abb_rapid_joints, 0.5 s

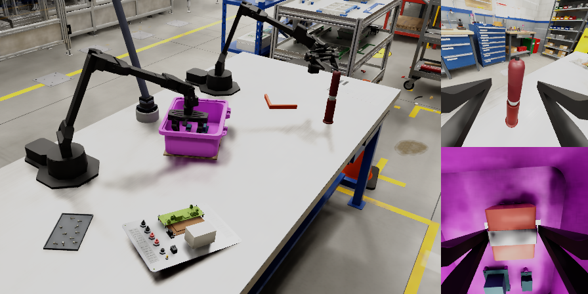R joints 59 25 91 1 64 -59, 287 -81 39, -2 1 -100, -88 -47 1, 65. L joints -22 19 94 85 60 73, 606 504 227, 73 -63 -26, -65 -76 1, 62. Camera 1162 -1195 852, -47 72 -52, 83 56 3
T_ROB_R: MoveAbsJ [59.3,25.2,90.8,1.1,64.3,-59.0], vmax, fine, tool0;
T_ROB_R: g_MoveTo 64.6;
T_ROB_L: MoveAbsJ [-22.3,18.6,93.6,84.7,59.9,73.3], vmax, fine, tool0;
T_ROB_L: g_MoveTo 62.5;

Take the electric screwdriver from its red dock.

T_ROB_R: MoveAbsJ [59.3,24.6,90.2,1.1,65.7,-59.0], vmax, fine, tool0;
T_ROB_L: MoveAbsJ [-21.0,19.6,92.6,85.4,58.6,73.3], vmax, fine, tool0;
